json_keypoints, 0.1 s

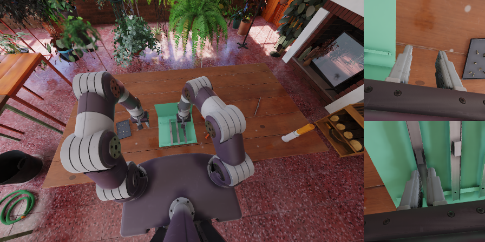R 437 -72 784, -1 -1 -100, 0 100 -1, 13. L 410 193 882, 0 0 -100, 0 100 0, 40. Base. Camera 9 -7 1590, 49 -6 -87, -12 -99 0
{"right": {"points": [437.6, -70.9, 904.3, 436.9, -88.5, 784.4, 436.9, -55.0, 784.2]}, "left": {"points": [410.1, 193.2, 1001.8, 410.1, 223.7, 881.8, 410.1, 163.2, 881.7]}, "base": [0.0, 0.0, 0.000]}

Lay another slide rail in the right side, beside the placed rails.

{"right": {"points": [437.3, -71.4, 901.4, 436.7, -86.9, 781.5, 436.6, -57.6, 781.4]}, "left": {"points": [410.3, 193.2, 1001.7, 410.2, 223.8, 881.8, 410.2, 163.3, 881.6]}}
